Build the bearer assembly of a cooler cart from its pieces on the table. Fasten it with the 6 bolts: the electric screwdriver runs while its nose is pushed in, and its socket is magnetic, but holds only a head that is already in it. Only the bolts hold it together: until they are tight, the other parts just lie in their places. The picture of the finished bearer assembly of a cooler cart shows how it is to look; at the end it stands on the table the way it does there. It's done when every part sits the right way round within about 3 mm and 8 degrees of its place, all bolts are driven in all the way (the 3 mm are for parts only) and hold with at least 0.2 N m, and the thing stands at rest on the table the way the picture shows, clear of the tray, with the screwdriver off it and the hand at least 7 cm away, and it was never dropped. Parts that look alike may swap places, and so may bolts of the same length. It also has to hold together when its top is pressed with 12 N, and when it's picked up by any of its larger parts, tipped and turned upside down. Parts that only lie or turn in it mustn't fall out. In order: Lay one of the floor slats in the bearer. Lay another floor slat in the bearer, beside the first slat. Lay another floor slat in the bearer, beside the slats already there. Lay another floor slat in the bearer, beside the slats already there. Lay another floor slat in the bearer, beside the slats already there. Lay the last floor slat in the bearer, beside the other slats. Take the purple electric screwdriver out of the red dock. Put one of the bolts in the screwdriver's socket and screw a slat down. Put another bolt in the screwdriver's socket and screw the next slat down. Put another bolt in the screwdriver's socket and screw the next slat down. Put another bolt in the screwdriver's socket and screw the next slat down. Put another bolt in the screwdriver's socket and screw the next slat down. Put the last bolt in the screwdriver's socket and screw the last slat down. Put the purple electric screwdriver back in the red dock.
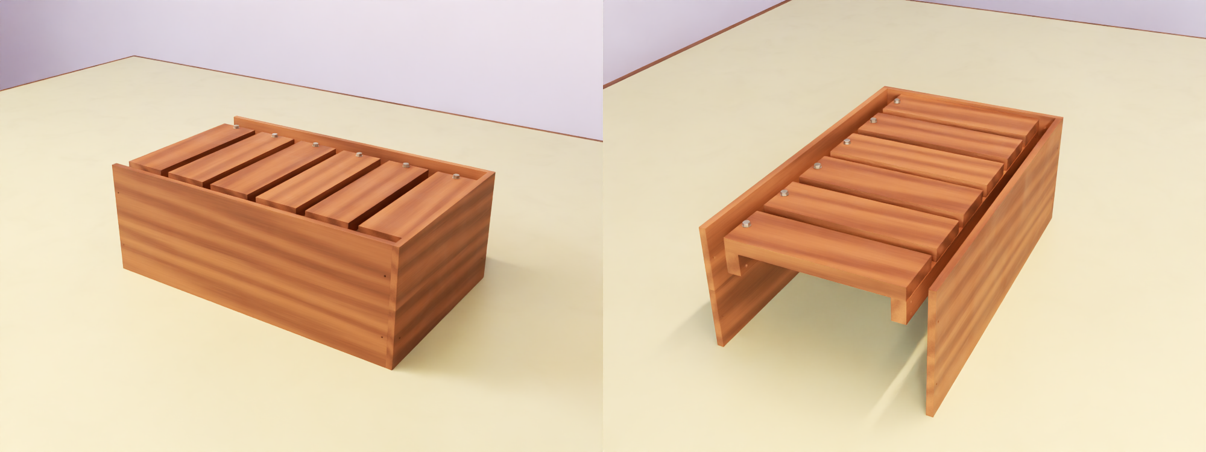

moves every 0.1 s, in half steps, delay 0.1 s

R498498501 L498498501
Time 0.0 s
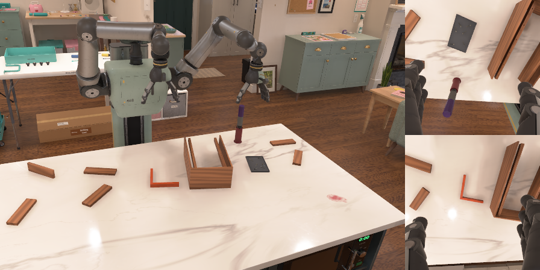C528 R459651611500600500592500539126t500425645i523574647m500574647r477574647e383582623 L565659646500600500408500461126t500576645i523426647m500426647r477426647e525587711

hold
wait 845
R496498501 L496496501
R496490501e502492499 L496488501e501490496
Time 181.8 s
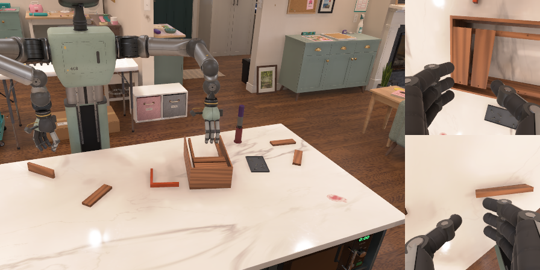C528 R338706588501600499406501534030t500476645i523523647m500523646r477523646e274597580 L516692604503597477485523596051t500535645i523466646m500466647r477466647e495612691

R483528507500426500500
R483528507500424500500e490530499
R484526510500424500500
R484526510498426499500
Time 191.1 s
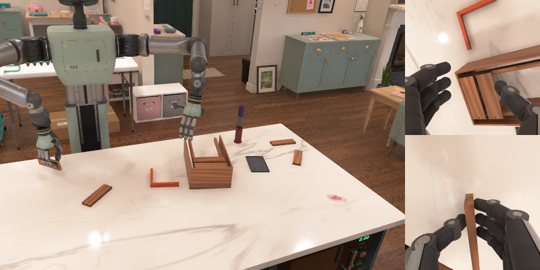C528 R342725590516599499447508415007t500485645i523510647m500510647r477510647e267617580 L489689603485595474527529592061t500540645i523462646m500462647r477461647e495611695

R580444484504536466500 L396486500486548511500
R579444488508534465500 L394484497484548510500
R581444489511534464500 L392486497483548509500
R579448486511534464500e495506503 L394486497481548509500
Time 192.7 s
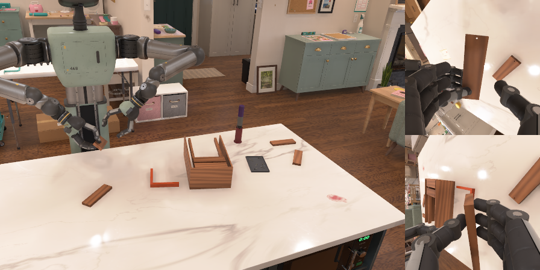C528 R393693580576564490436572473007t500485645i523510647m500510647r477510647e265623581 L406685599435571472575565491061t500541645i523462646m500462647r477461647e493619683

L480522492498500499500e492506477
L489510497
L498500501500500500500
L499496502
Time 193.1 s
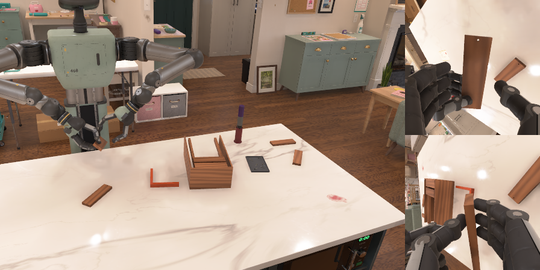C528 R392693579576564490436572473007t500485645i523510647m500510647r477510647e265624581 L402690597435571472575565490061t500541645i523462646m500462647r477461647e492622678

Ri500494498
hold
hold
R499498502
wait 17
Lt500498500i500502500m500502500r500502500
L494504500i500501500m500501500r500501500
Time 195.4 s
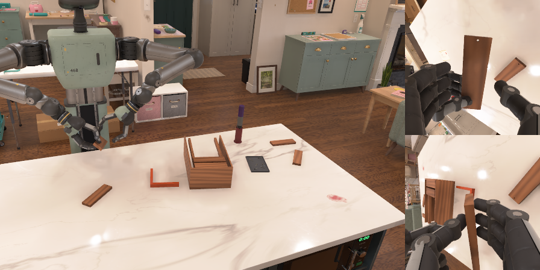C528 R393693580576564490436572473007t500485645i523510647m500510647r477510647e265624581 L402690597435571472575565491061t500541645i523462646m500462647r477461647e492622678

L489512497498500499500t500494500i500503500m500503500r500503500
L481522494t500490499i500505500m500505500r500505500
L475528493498498499500t500488498i500506499m500507499r500507499
L478526491496498499500t500502500i500499500m500499500r500501500
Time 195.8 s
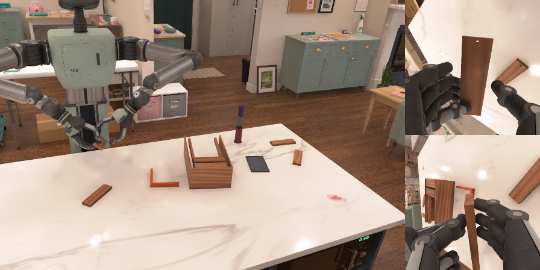C528 R393693580576564490436572473007t500485645i523510647m500510647r477510647e265624581 L399693596435571472575565490051t500534645i523465646m500465647r477465647e491623675

L483522493i500498500m500498500r500498500
L490512497
L494504500
L498500501m500499500
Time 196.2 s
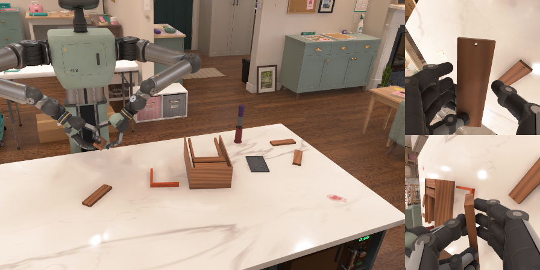C528 R393693580576564490436572473007t500485645i523510647m500510647r477510647e265624581 L396698594436571470576564490054t500537645i523465646m500465646r477465646e489626672

hold
Ri500493497 Lt500498500i500501500m500502500r500502500
Lt500495500i500505500m500505500r500505500
Lt500491500i500508500m500509500r500508500
Lt500489500i500511500m500511500r500511500
Lt500497500i500501500m500501500r500501500
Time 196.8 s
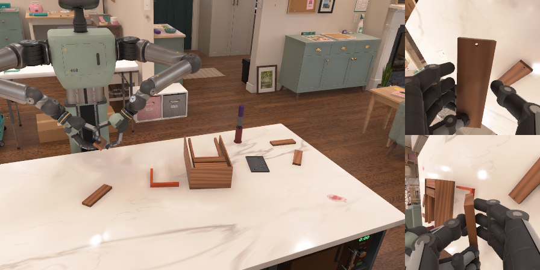C528 R393693580576564490436572473007t500485645i523510647m500510647r477510647e265624581 L396698594436571470576564490047t500534645i523468646m500469646r477469646e489626672

Ri500494498 Lt500495499i500502500m500502500r500502500
Lt500491497i500503499m500504499r500504499
Lt500490497i500505499
Lt500489498i500506499m500507499r500507499
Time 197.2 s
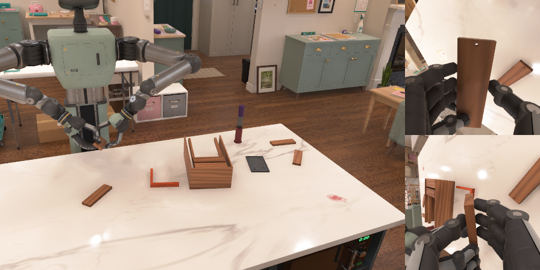C528 R393693580576564490436572473007t500485645i523510647m500510647r477510647e265624581 L396698594436571470576564490040t500530645i523472647m500472647r477471647e489626672

Lt500490498
hold
hold
hold
Lm500506498
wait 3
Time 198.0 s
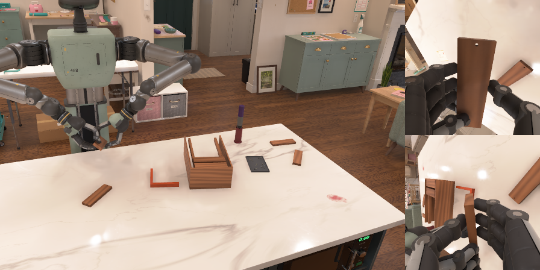C528 R393693580576564490436572473007t500485645i523510647m500510647r477510647e265624581 L396698594436571470576564490039t500529645i523472646m500472646r477472647e489626672

hold
hold
hold
hold
hold
hold
hold
hold
Ri500493497 Lr500506498
hold
hold
Lm500506499
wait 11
Ri500494498
hold
hold
hold
hold
hold
hold
hold
Rt500508497i500495498m500496499r500494498
Rt500503499i500498499m500499499r500498499
Rt500499500i500501500m500501500r500501500
hold
Rt500499500i500501500m500501500r500501500
Rt500499500i500501500m500501500r500501500
Rt500497500i500503500m500503500r500503500
Rt500493500i500508500m500507500r500508500
Rt500492499i500510499m500509499r500509499
Rt500495499
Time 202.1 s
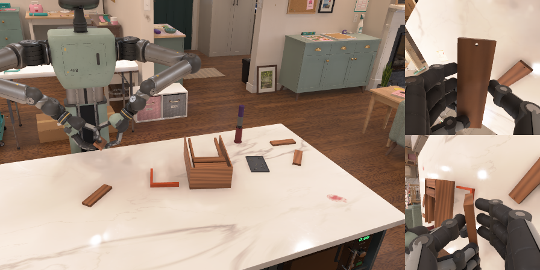C528 R393693580576564490436572473016t500481645i523514647m500514647r477515647e265624581 L396698594436571470576564490039t500529645i523472646m500472646r477472646e489626672

Rt500498500i500504500m500504500
hold
Rt500501500
Lr500506499
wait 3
R498496501
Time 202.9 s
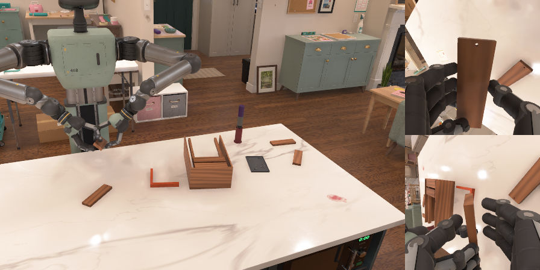C528 R393693580576564490436572473027t500477645i523522647m500521647r477522646e265624581 L396698594436571470576564490039t500529645i523472646m500472646r477472646e489626672

R491492502t500498500i500502500m500502500r500501500
R480480504t500495500i500505500m500505500r500505500
R471468506500500506500t500491500i500508500m500509500r500508500
R467454507504502520500t500490500i500510500m500510500r500510500 L503492505
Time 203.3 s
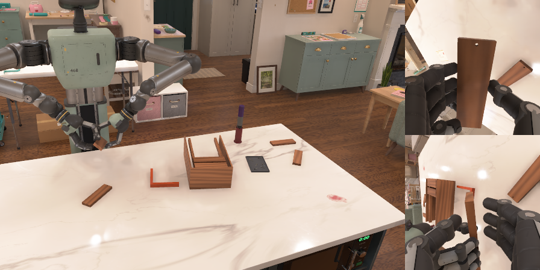C528 R390690580576565490436571473032t500474645i523524647m500524647r477524647e263623582 L396698594436571470576564490039t500529645i523472646m500472646r477472646e489626672

R469440505507502538500 L510488507
R482436503511504560500 L528484511497504495500
R496434501514508577500e662358474 L548484514494508492500
R506436500513510583500 L570488519489512486500
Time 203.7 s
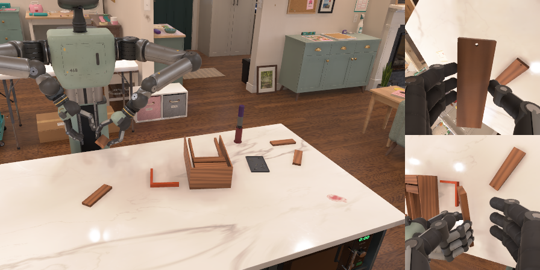C528 R383679580551586494415548478049t500466645i523533647m500533647r477533647e270607580 L400695595437572470577562487039t500529645i523472646m500472646r477472646e490625674

R510444503510508576500e685382522 L585496523485516479500
R507456506508506557500e649406539 L598500521483522472500e514472544
R503470505504506535500e597436538 L601504518484526470500
R495484503501502517500 L598508515484526470500
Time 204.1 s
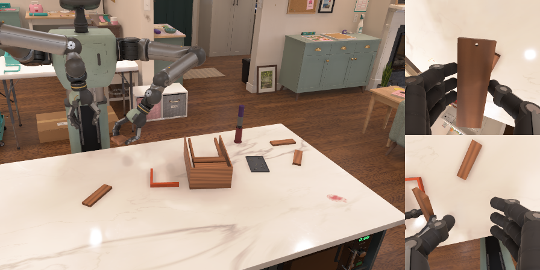C528 R384669581505600499401505485050t500466645i523533647m500533647r477533647e305581583 L420695599445578470583547470039t500529645i523472646m500472646r477472646e494620684

R494496500500500506500 L600512515484528470500
L603514518485530468500
L606512522485530468500
R499498502 L604510523488528469500e503486526
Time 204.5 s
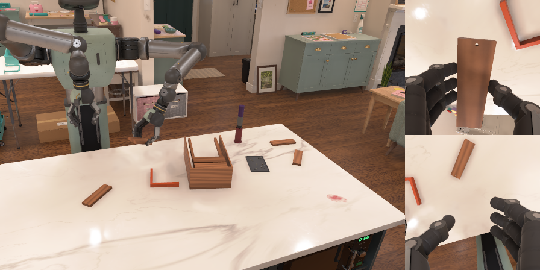C528 R384668581500600500401500486050t500466645i523533647m500533647r477533647e312577585 L443698603457586471582523447039t500529645i523472646m500472646r477472646e495617693

L602508522490530470500
L598508521491530468500
L600508522491530468500
L601506520492532470500
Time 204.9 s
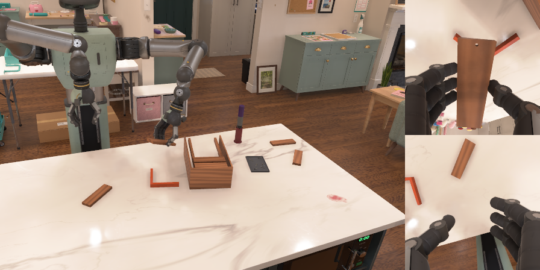C528 R384667581500600500401500486050t500466645i523533647m500533647r477533647e312577585 L466701608471591471571500429039t500529645i523472646m500472646r477472646e496615700

L602508520495532469500e500490508
L602508522497532470500
L602506522497532470500
L602508522498534470500
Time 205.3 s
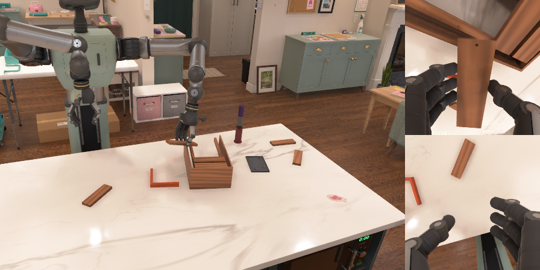C528 R384667581500600500401500486050t500466645i523533647m500533647r477533647e312578586 L490703612485595473549484414039t500529645i523472646m500473646r477472646e496614703

L598508521498534470500
L588512518500530473500
L576518517501526477500e499496489
L555524512501518482500
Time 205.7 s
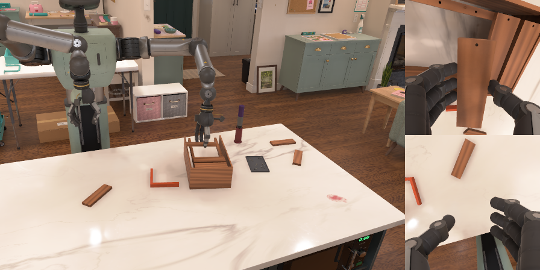C528 R384667581500600500401500486050t500466645i523533647m500533647r477533647e312577586 L511706617498597475523476406039t500529645i523472646m500473646r477472646e496614704

L534524506502510488500
L513520504
L502514501
L498506501
